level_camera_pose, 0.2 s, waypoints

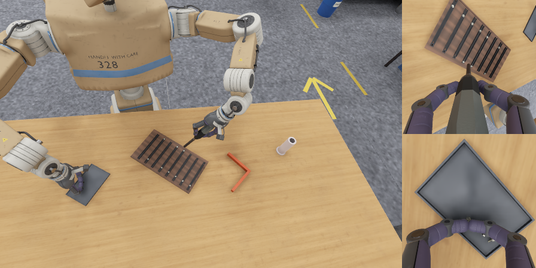R -384 873 232, 11 99 4, 31 0 -95, 0, tips 0 -8 130, 0 6 130. L 83 704 401, -43 90 -2, -90 -43 -6, 23, tips 0 19 145, 0 -21 146. Base. Camera 1637, 11 86 49, 99 -12 0
R404718308511599504531500405000t500500500i500500500 L521676350457590498410457494023t500500500i500500500 B500500500

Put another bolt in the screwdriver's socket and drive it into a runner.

R404716308t500503498i500495497 L521676350457590498410457494008t500477489i500534483
